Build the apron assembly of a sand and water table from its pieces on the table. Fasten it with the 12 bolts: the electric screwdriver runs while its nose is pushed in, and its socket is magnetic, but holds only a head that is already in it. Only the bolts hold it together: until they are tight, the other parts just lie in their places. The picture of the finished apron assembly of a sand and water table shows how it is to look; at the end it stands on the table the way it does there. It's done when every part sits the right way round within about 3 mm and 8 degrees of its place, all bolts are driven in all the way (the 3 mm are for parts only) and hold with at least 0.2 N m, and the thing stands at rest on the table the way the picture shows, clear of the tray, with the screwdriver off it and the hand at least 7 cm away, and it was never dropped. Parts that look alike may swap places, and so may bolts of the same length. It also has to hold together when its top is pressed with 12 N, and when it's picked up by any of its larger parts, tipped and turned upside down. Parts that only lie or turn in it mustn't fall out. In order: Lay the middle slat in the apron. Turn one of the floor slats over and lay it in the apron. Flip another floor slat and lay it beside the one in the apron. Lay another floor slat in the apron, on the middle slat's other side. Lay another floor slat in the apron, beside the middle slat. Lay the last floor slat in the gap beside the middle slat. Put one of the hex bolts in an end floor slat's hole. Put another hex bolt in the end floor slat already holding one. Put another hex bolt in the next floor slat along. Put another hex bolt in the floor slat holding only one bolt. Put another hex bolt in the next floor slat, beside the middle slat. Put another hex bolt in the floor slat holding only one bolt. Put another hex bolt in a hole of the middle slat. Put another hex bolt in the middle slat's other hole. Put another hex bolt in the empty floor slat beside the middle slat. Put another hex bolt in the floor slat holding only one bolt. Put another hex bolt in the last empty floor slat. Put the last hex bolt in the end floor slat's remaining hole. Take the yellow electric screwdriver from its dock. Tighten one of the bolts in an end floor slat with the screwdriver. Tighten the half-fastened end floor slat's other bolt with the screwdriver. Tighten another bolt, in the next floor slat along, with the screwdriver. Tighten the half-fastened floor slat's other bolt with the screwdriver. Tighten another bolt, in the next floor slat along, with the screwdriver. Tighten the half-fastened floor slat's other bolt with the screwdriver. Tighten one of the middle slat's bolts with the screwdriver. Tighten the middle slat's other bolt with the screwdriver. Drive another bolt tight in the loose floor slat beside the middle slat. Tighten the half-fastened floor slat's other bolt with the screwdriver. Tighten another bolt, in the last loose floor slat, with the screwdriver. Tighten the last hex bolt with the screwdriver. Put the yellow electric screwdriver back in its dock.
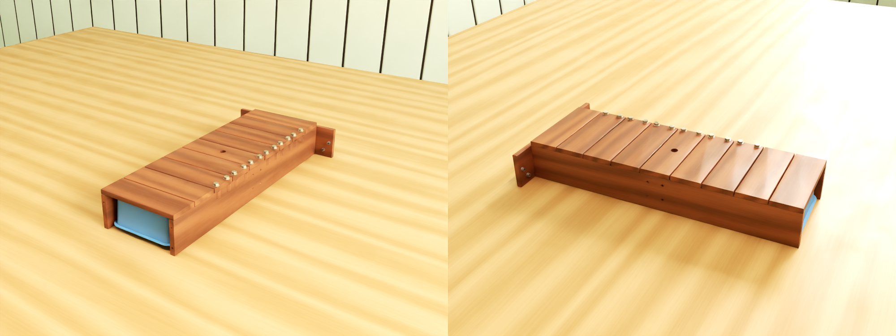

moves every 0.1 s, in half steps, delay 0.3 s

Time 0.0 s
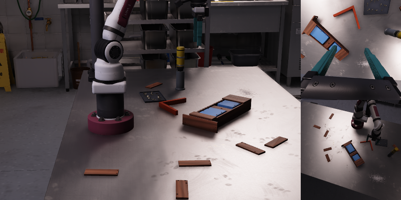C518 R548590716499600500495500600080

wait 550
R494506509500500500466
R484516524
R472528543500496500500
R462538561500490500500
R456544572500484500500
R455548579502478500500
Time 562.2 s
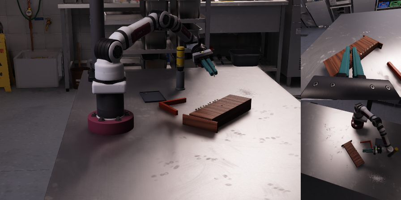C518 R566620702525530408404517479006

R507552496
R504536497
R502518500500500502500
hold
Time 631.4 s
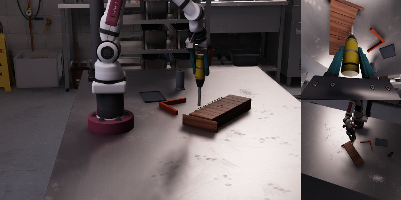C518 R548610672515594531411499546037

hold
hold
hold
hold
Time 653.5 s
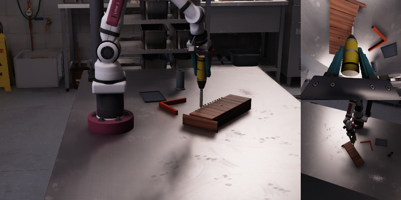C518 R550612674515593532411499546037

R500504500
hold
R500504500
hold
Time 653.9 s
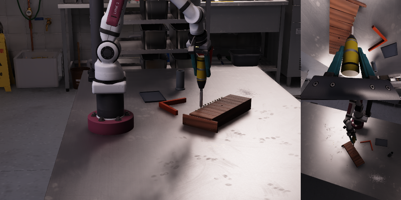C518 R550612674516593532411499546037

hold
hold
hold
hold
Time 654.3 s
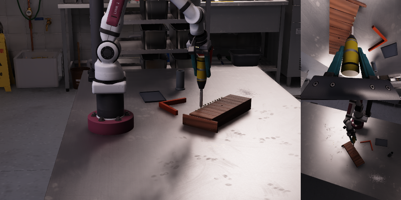C518 R550613674516593532411499546037

hold
hold
hold
hold
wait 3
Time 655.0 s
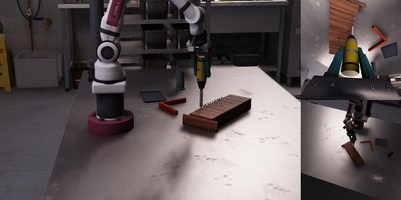C518 R550613674516593532411499546037

hold
hold
hold
hold
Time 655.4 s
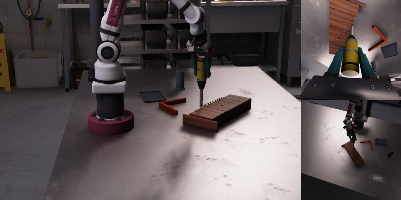C518 R550613674516593532411499546037

hold
hold
R500502498
R499502496
hold
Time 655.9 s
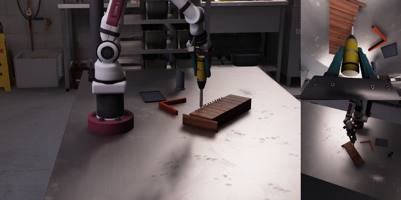C518 R550613674516593532411499546037

R499502496
hold
R500502500
hold
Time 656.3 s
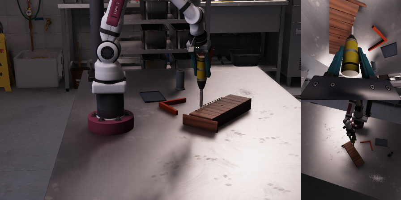C518 R550612674516593533411499546037

hold
hold
hold
hold
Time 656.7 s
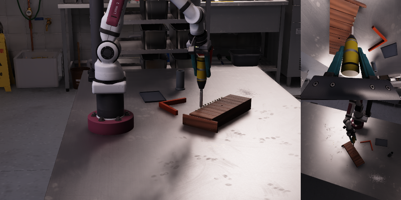C518 R550612674516593532411499546037

hold
hold
hold
hold
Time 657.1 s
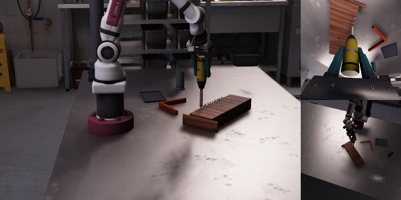C518 R550612674516593532411499546037

hold
hold
hold
hold
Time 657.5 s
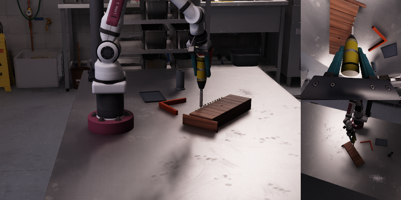C518 R550612674516593532411499546037

hold
hold
hold
hold
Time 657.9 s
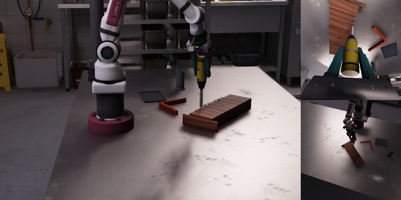C518 R550612674516593532411499546037

hold
hold
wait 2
R500500500
hold
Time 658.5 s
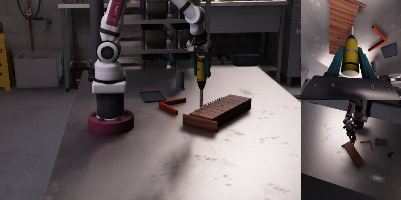C518 R550612674516593532411499546037

hold
hold
hold
hold
R500502498
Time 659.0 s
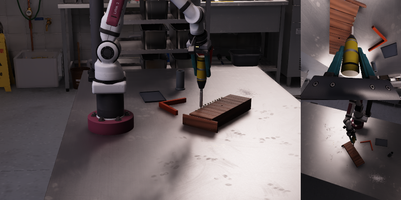C518 R550612674516593532411499546037

R500504498
hold
hold
hold
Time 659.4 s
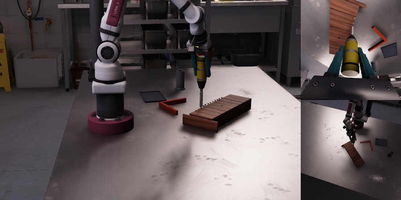C518 R550612674516593532411499546037

hold
hold
hold
hold
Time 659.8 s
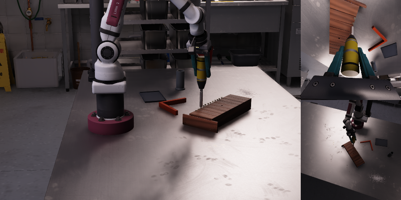C518 R550613674516593533411499546037

hold
hold
hold
hold
hold
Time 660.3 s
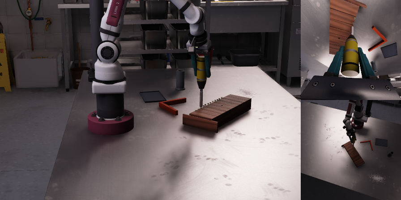C518 R550613674516593533411499546037

hold
hold
hold
hold
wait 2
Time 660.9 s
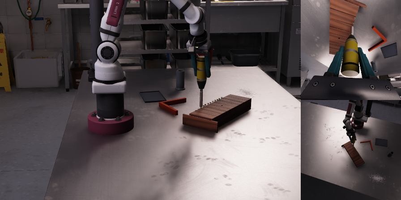C518 R550613674516593533411499546037

hold
hold
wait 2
R502500500500500500500
hold
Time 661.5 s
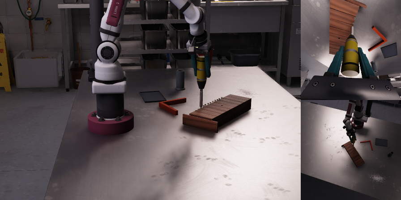C518 R550613674516593533411499546037

R502498500
R500500500
hold
hold
hold
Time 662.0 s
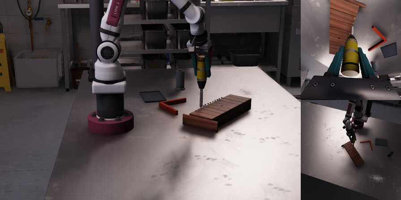C518 R550612673515593533411498546037

R500502500
hold
hold
hold
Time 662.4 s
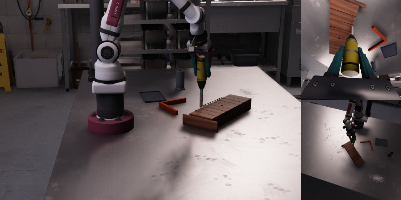C518 R550612674515593533411498546037

hold
hold
hold
hold
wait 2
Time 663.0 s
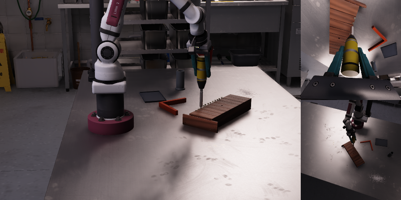C518 R550612674515593533411499546037

hold
hold
hold
hold
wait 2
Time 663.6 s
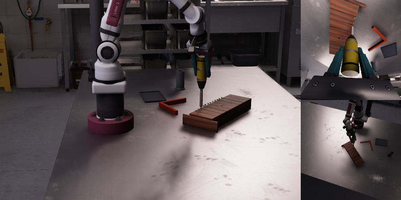C518 R550612674515593533411499546037

hold
hold
hold
hold
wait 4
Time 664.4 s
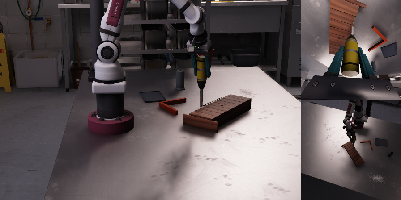C518 R550612674515593533411499546037

R502500500
R500498500
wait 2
R500500500
hold
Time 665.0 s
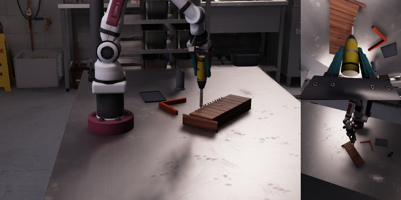C518 R550612674515593533411498546037

R500502500
hold
hold
R500502500
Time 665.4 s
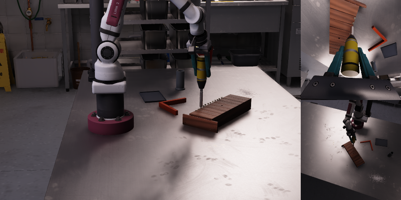C518 R550612674516593533411499546037

hold
hold
hold
hold
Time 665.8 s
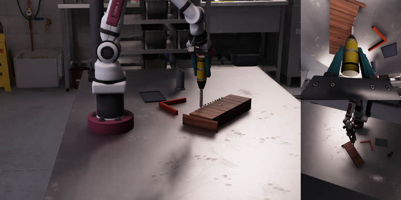C518 R550612674516593533411499546037

hold
hold
hold
hold
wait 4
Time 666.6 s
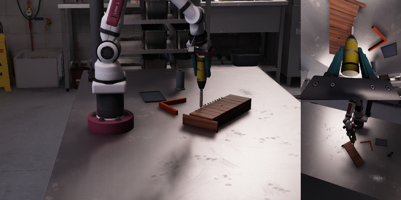C518 R550612674516593533411499546037

hold
hold
hold
hold
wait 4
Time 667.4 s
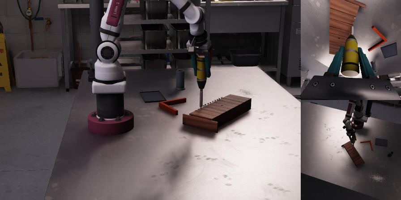C518 R550612674516593533411499546037

R500500500
hold
R500498500
hold
R500500500
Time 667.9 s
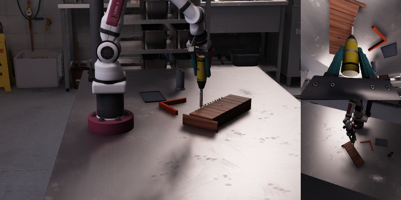C518 R550612674516593533411499546037

hold
R500502498
hold
R500504500
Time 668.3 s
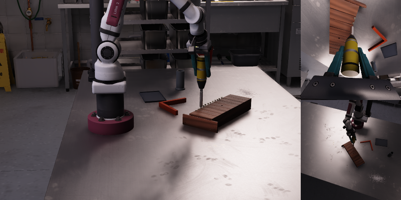C518 R550612674516593533411499546037

hold
hold
hold
hold
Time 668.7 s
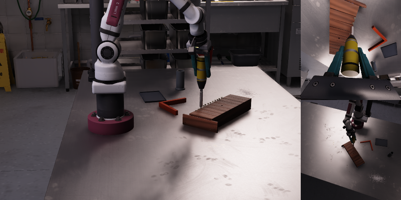C518 R550613673516593533411499546037

hold
hold
hold
hold
hold
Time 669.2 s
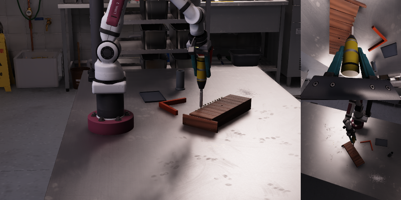C518 R550613674516593533411499546037

hold
hold
hold
hold
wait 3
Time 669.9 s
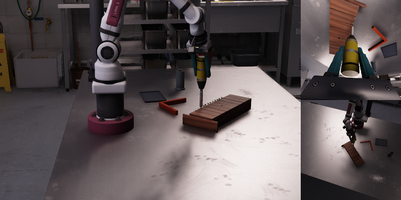C518 R550613674516593533411499546037

hold
hold
hold
hold
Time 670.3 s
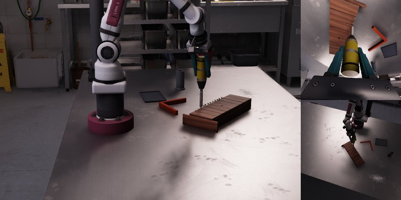C518 R550613674516593533411499546037

hold
hold
hold
hold
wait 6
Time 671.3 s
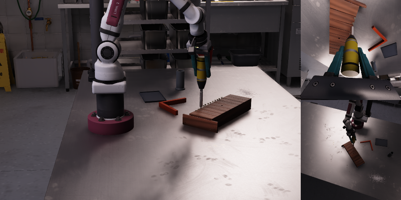C518 R550613674516593533411499546037

hold
hold
hold
hold
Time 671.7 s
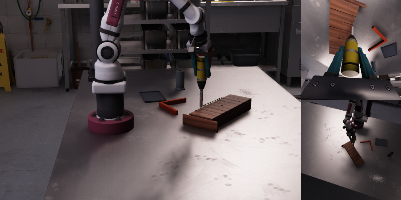C518 R550613674516593533411499546037

hold
hold
hold
hold
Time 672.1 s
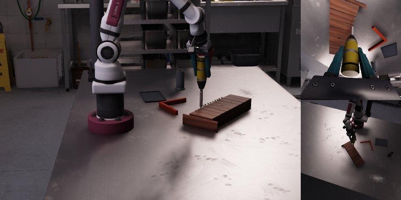C518 R550613674516593533411499546037

hold
hold
hold
hold
hold
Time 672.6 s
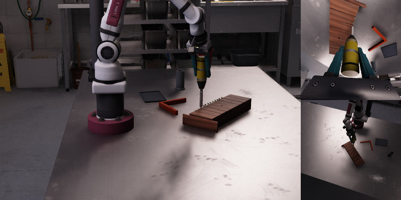C518 R550613674516593533411499546037

hold
hold
hold
hold
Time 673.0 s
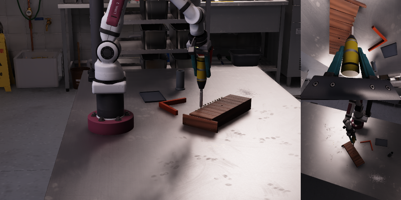C518 R550613674516593533411499546037

hold
hold
hold
hold
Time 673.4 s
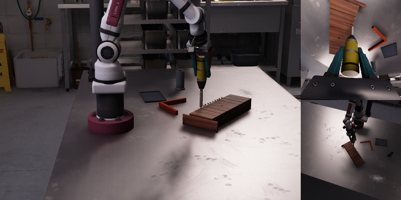C518 R550613674516593533411499546037

hold
hold
hold
hold
hold
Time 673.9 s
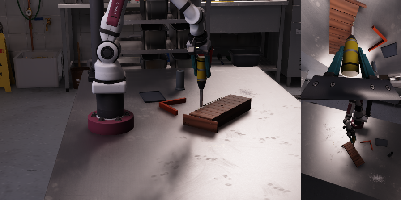C518 R550613674516593533411499546037

hold
hold
hold
hold
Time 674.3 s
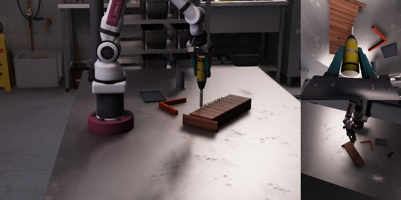C518 R550613674516593533411499546037

hold
hold
hold
hold
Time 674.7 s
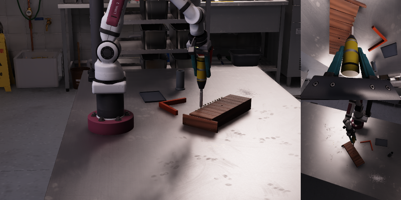C518 R550613674516593533411499546037

hold
hold
hold
hold
